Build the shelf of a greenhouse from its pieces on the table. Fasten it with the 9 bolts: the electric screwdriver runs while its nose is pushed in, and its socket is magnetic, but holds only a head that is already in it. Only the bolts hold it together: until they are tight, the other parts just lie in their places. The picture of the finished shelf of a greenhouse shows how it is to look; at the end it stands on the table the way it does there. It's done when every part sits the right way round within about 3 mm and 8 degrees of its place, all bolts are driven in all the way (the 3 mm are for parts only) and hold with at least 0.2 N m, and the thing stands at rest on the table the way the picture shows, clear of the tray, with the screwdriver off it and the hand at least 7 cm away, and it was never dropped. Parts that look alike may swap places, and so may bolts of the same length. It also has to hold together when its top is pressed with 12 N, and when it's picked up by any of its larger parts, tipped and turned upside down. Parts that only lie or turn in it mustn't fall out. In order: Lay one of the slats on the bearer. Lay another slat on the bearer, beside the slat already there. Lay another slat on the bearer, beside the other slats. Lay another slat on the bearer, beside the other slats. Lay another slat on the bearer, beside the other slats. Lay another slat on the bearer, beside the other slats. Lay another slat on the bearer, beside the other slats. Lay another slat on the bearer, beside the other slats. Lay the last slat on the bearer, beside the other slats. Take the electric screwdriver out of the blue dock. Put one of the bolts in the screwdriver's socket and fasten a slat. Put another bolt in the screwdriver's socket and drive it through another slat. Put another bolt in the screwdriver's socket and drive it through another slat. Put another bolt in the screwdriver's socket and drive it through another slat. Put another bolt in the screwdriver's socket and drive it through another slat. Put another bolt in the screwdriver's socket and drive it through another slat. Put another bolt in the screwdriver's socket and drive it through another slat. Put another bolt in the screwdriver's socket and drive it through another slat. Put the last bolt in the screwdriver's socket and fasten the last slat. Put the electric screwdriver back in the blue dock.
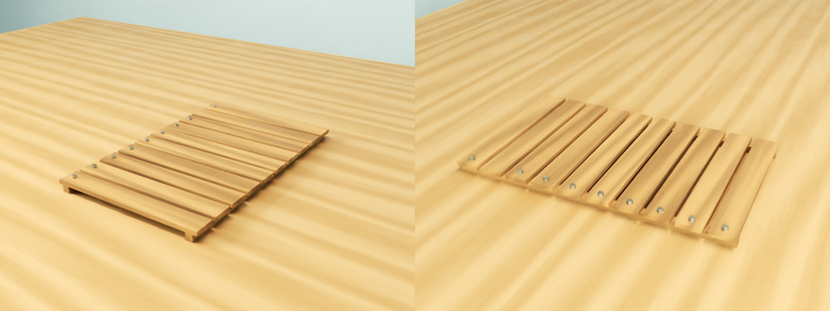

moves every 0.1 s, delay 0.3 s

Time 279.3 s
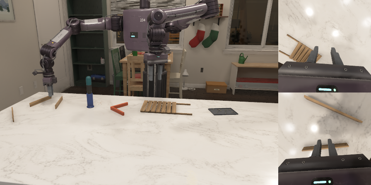C517 R353613593500600500491500600019e385501648 L521565514499600500409499458038e587479542

R512504507500541500500
R511503506500541500500
R511503507500541500500
R511503508500541500500
R510503508500541500500
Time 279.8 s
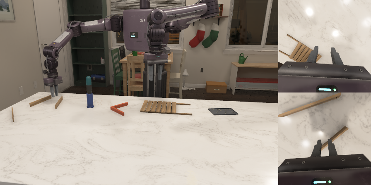C517 R359615597500600500559500580019e384506655 L521565514499600500409499458038e587479543

R509502506500535500500
R507502505500527500500
R505506503500515500500
R502512502500505500500
R502514501
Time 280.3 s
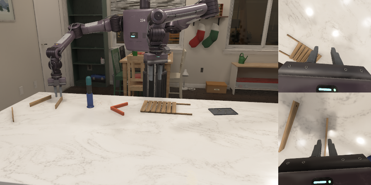C517 R363617600500600500598500521019e384510661 L521565514499600500409499458038e587479543

R503511501
R504506501
R507503501
R508501501
R507500501499500500504e500498498
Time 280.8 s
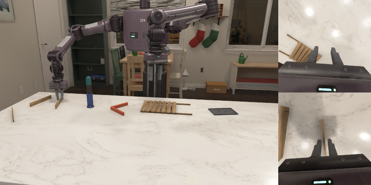C517 R364623601500600501599500513019e385513660 L521565514499600500409499458038e587479542

R505501501
R503503501500501500512
R502504501
R502503500500500500505
R502504500
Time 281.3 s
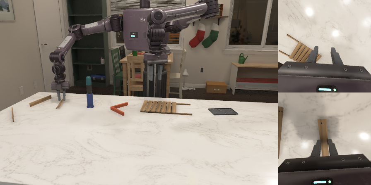C517 R367624601500600500599500513029e385512661 L521565514499600500409499458038e587479542

R502504501
R502504501
R501504501500500500495
hold
hold
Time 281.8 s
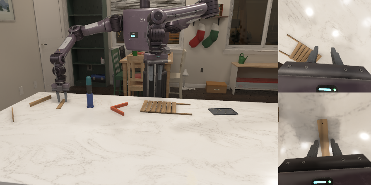C517 R368627601500600500599500512036e385514660 L521565514499600500409499459038e587479542

hold
R500500501500500500495
hold
R501500501500500500495
hold
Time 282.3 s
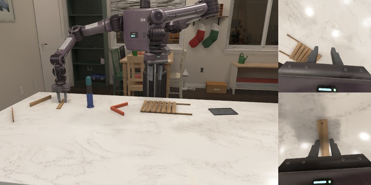C517 R368628601500600500599500512026e385514659 L521565514499600500409499458038e587479542

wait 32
R501495501
R502489501
R503478498500498500500
R506468496500495500500
R511461496500492499500
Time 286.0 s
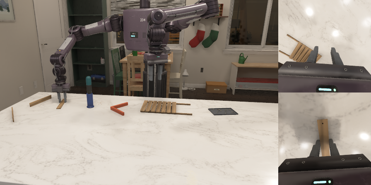C517 R368627601500600500599500512026e385514660 L521565514499600500409499458038e587479542

R517458495500488499500
R520456494501485499500
R522456493501484498500
R522455492501483498500e498484496
R520455492501483498500e499480492
